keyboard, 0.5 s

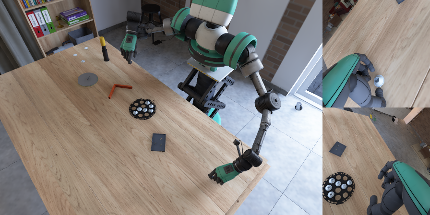R -148 680 938, 0 100 0, -26 0 -97, 26, tips 16 18 107, 17 76 108, 6 44 74, -10 40 66, -21 39 60. L 305 1007 416, 0 100 0, 98 0 21, 26, tips 17 -18 107, 17 -75 108, 6 -44 74, -10 -40 66, -22 -38 60. Base. Camera 1774, 1 75 66, 100 -1 0

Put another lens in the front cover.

L> f9 x1 thumb 0 -2 0 index -1 2 0
